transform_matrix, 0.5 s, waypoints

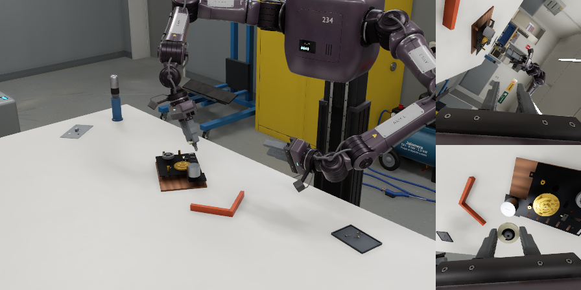R 503 -230 152, 0 40 -92, -39 -84 -37, 39. L 478 49 184, 0 -100 0, 50 0 86, 31. Base. Camera 1733 850 842, -72 -57 -40, -62 79 -1
right matrix: 0.920 -0.392 -0.002 0.503 -0.358 -0.842 0.403 -0.230 -0.159 -0.370 -0.915 0.152; gripper: 0.039
left matrix: 0.863 0.504 -0.001 0.478 -0.001 0.000 -1.000 0.049 -0.504 0.863 0.000 0.184; gripper: 0.031
base: 0.000 0.000 0.000

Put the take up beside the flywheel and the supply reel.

right matrix: 0.935 -0.353 0.002 0.515 -0.353 -0.935 0.005 -0.317 0.000 -0.005 -1.000 0.115; gripper: 0.029
left matrix: 0.864 0.503 -0.001 0.479 0.000 -0.002 -1.000 0.049 -0.503 0.864 -0.002 0.184
